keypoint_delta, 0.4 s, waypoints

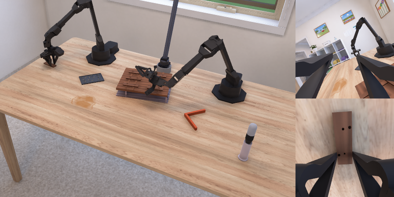R -609 1066 1823, 1 100 0, 54 -1 84, 30. L -18 873 1487, -87 -26 41, 25 49 84, 48. Camera 1085, 2 59 81, 100 -4 0

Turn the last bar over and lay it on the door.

R536435408541484447522498435 L500500500499498496501502504
